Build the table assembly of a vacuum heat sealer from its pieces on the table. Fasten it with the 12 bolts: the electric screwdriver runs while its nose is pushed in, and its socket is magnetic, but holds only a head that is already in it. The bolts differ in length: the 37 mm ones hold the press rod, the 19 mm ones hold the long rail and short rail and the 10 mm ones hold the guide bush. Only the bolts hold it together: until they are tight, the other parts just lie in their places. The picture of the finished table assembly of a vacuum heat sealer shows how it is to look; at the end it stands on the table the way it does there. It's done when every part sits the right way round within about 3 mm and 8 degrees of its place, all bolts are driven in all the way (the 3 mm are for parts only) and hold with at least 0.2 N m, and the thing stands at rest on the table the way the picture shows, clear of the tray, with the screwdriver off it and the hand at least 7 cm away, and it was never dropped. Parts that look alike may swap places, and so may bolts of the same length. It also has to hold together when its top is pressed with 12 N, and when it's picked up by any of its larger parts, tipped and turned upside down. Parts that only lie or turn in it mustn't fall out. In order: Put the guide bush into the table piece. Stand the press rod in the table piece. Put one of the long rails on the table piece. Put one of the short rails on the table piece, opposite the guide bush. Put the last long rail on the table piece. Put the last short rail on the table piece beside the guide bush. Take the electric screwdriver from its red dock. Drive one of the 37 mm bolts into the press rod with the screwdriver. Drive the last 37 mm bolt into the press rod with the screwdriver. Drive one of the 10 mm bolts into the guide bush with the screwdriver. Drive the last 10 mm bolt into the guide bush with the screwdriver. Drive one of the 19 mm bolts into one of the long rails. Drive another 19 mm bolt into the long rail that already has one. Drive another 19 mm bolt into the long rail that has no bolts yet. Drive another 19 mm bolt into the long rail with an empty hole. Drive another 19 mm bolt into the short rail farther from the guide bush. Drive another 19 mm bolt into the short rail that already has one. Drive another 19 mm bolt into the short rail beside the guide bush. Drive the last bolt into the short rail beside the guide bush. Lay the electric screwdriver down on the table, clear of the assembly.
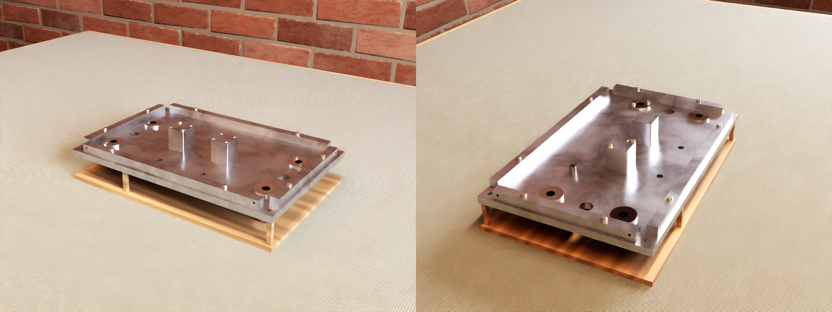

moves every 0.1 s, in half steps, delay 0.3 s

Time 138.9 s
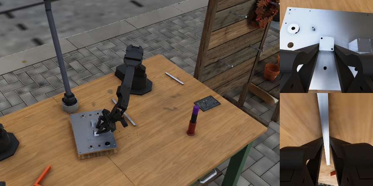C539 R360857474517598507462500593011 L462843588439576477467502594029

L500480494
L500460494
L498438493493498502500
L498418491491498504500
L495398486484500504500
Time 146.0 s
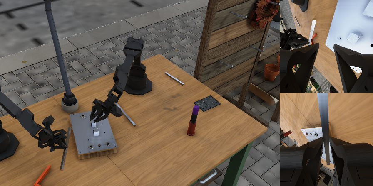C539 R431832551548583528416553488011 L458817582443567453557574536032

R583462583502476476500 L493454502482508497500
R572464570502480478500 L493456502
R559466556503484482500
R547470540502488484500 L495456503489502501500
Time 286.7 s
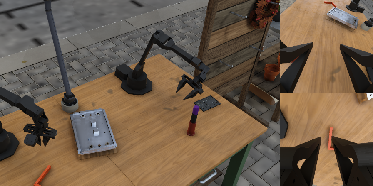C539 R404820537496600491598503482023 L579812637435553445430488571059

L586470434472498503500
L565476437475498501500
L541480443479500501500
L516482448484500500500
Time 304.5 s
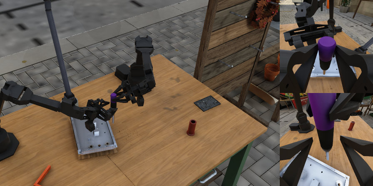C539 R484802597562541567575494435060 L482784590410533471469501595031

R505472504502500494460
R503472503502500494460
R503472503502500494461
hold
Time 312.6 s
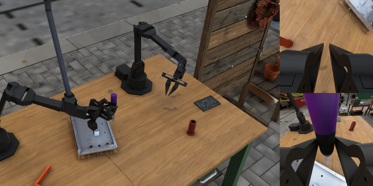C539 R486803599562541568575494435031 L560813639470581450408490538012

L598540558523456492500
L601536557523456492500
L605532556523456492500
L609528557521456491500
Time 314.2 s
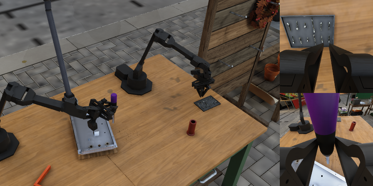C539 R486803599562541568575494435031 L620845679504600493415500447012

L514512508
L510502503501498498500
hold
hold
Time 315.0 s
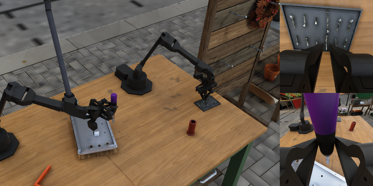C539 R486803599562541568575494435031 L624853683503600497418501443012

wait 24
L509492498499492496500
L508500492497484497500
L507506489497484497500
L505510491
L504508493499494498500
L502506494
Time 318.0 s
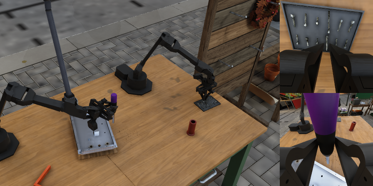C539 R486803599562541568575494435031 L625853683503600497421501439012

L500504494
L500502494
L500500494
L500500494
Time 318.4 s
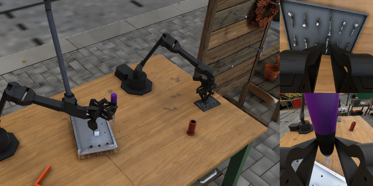C539 R486803599562541568575494435031 L625856683504600497423501436012

L499500496
hold
L501496496501500498488
hold
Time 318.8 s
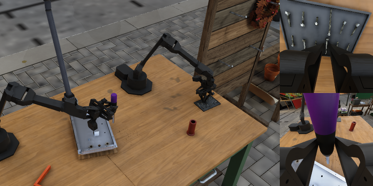C539 R486803599562541568575494435031 L625857683503600497423501436012

hold
L501496496
hold
hold
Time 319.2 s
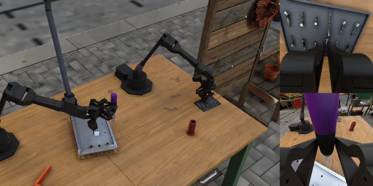C539 R486803599562541568575494435031 L625857682504600497423501436002

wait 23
R506454510 L499484496499502498500
R517440521 L492458492495502495500
R528422533503500490500 L480432482492506490500
R537410545501500490500 L465410470488510484500
R538408550 L450402457484516477500
R536412549 L430414446478520473500
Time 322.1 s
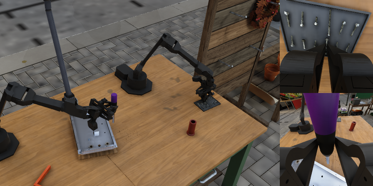C539 R487802599562540567575495434031 L624857682503600497423501436002

R532422544499500489500 L413432439474524472500
R523436535 L402448434472526472500
R517446528 L396460434470526473500
R511452520 L393468436470528473500
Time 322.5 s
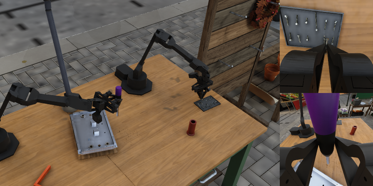C539 R492795605562540567575495434031 L617847678510599490419502441002

R509456513 L393470436468528475500
L397468430467530476500
L397466428468530481500
L399466429467530483500
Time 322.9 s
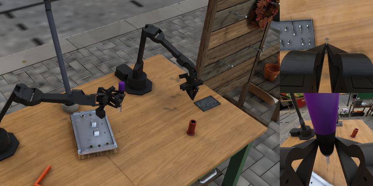C539 R496792610562541567575493434031 L601842668519595474412505453002

L400468433467532485500
L403472438466532489500
L404474441467532491500
L407474439466532495500
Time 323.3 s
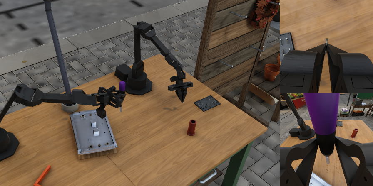C539 R496792610562541567575493434031 L584839658522587456406507468002

L405474439466532497500
L403472438465532499500
L401472438466532501500
L403474436466532503500
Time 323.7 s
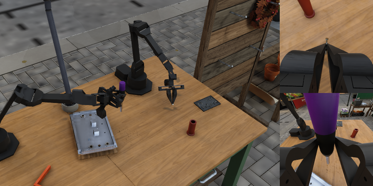C539 R496792610562541567575493434031 L569837649515578439401508486002

L403476436467534506500
L401480438466534509500
L397484437468534512500
L394480434467534514500
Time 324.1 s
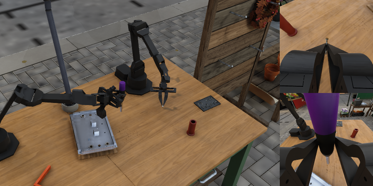C539 R496792610562541567575493434031 L554835640503567426400508503002

L393474429465534513500
L392468425465532515500
L393464421464532517500
L392462417464532517500
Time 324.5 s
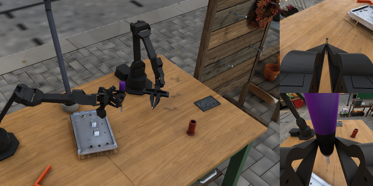C539 R496792610562541567575493434031 L536832629483551416403506524002

L390464416464530519500
L391466420464528519500
L394466425468526520500
L403466430470522519500
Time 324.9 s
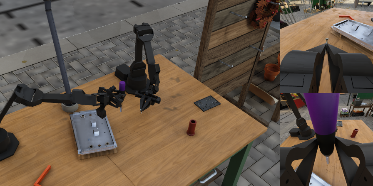C539 R496792610562541567575493434031 L521830619466537414408504538002

L416468437474518518500
L431472450477514515500
L448474461480510511500
L468478473
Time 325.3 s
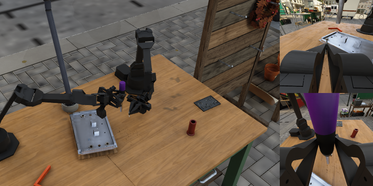C539 R496792610562541567575493434031 L504827608450520416414501551002

L481480480488504505500
hold
hold
L496482493
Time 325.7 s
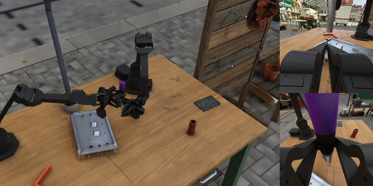C539 R496792610562541567575493434031 L495826603444509418417500556002

hold
hold
hold
hold
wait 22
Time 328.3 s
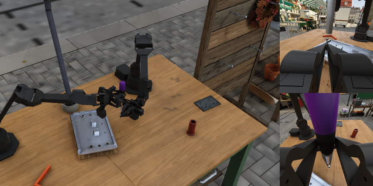C539 R496792610562541567575493434031 L494825602443507418418500557002

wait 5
L500478500496500501500
L505470505
L506466510498498501500
L508462510
L509466506
L507468504
L508468502494498500500
L508466502
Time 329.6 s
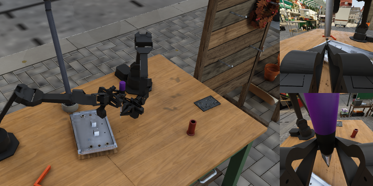C539 R496792610562541567575493434031 L495824603443508418418499557002

hold
L506470500491500502500
L504472499
L504472501
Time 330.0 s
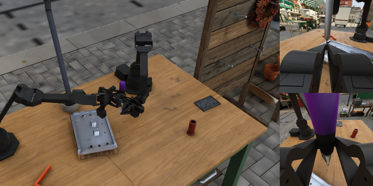C539 R496792610562541567575493434031 L495822603444508418418499557002

L504474501
L504476499492498500500
L503470497490498499500
L502462492487500501500
L501460490
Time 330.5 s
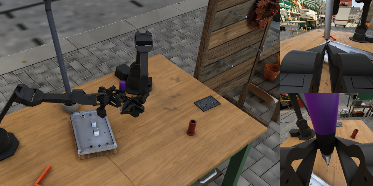C539 R496792610562541567575493434031 L495822604443508418418499557002

hold
hold
hold
hold
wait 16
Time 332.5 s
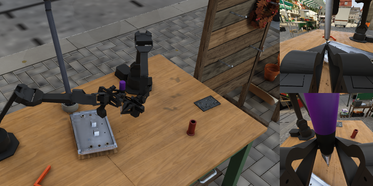C539 R497791610563540567575493434031 L495822604443507418418499557002

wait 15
L502464494491500502500
L505470497493498502500
L508474502
L508472502494498500500
hold
hold
L504470499
L504464495491500502500
L500458492489500501500
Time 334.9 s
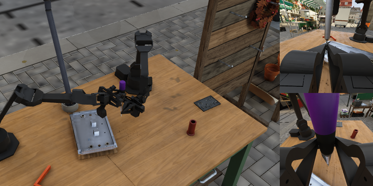C539 R497791610563540567575493434031 L495822604443508418418499557002

hold
hold
hold
hold
hold
hold
hold
hold
hold
hold
hold
hold
hold
hold
L500458492
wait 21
L500462492489502501500
L501470490491506502500
L503476490491510502500
L503476488491514502500
L503476488493514502500
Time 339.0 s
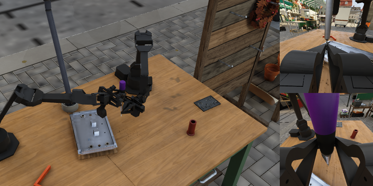C539 R497791610563540567575493434031 L496821604443508418418499557002

L503476490493516502500
L503476490493516502500
L503476490491516502500
L503476490491516502500
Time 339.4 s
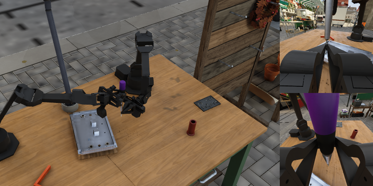C539 R497791610563540567575493434031 L496821604439508422421499562002

L503476490491516502500
L505476491493516502500
L505476491494516500500
L505478491494516500500
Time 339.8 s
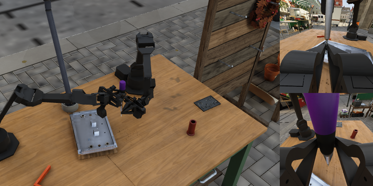C539 R497791610563540567575493434031 L495821603432507427427499568002

L504478493494516500500
L504478493493516502500
L504478493493516502500
L506478493493514502500
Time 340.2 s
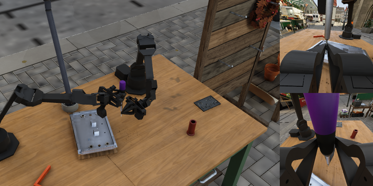C539 R497791610563540567575493434031 L495821603426507433433499574002

hold
L506480493494504500500
hold
hold
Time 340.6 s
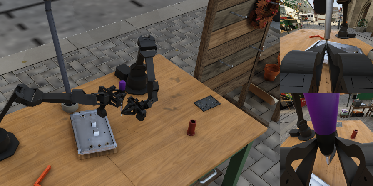C539 R497791610563540567575493434031 L495821603420507440440499580002

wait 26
L506478493493502502500
L504478493493506502500
L504476493493510502500
L504476493493514502500
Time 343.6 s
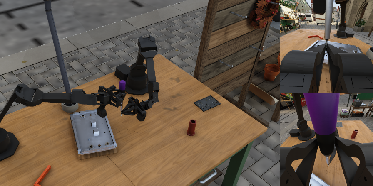C539 R497791611563540567575493434031 L495821603419507442442500581002

L505476491493514502500
L505476491493516502500
L503476490493516502500
L503478490493516502500
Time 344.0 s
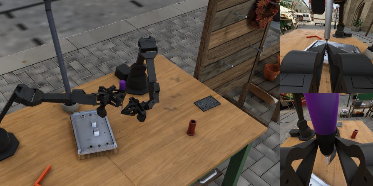C539 R497791611563540567575493434031 L495821603416507446446500584002

L503478490493516502500
L502478492494516500500
L502478492494516500500
L504478493494516500500
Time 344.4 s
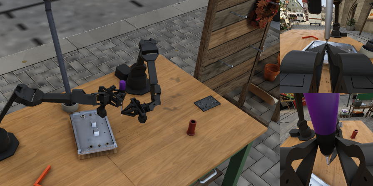C539 R497791610563540567575493434031 L495821603412506453453500588002

L504478493493516502500
L504478493495516503500
L502476494495518503500
L499476496494518500500
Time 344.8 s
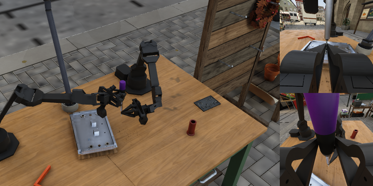C539 R497791610563540567575493434031 L495821603408506462462500593002

L497478497494516500500
hold
hold
L497482495496504501500
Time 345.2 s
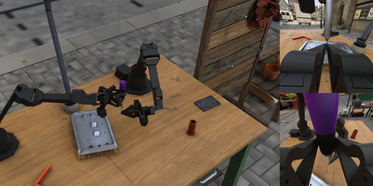C539 R497791610563540567575493434031 L495820603405506470470500595002

hold
hold
hold
hold
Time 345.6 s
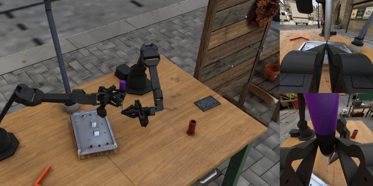C539 R497791611563540567575493434031 L494820603404506474474501597002

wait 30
L499480496496500501514
L499480496496500501510
hold
hold
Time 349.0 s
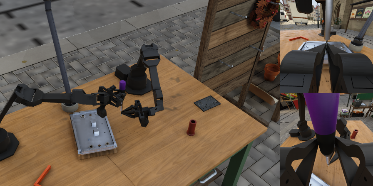C539 R497791611563540567575493434031 L494820603403506475475501597002

hold
hold
R495462503
R480456497 L518478503492500498500
R459450491503500490500 L542476512487498494500
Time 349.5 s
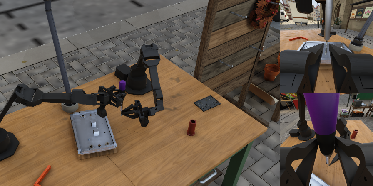C539 R497791611563540567575493434031 L494820603403506475475501597012

R435442480503500488500 L569474521481494486500
R416424467 L588472526474488481500
R404430457 L592474534468486473500
R397452453 L589482539465486468500
